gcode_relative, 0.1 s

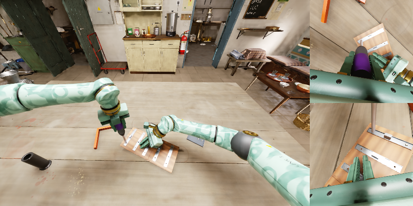R 419 79 784, -22 68 -70, 95 32 1, 9. L 437 175 930, 0 -1 -100, 43 -90 0, 33. Base. Camera 161 2 1346, 73 2 -68, 2 -100 0

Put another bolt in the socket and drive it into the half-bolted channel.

T1 G91 G1 X0.0 Y0.0 Z0.0 A0.0 B0.0 C0.0 S9.5
T2 G91 G1 X0.0 Y-0.3 Z-0.4 A0.0 B0.0 C0.0 S23.4
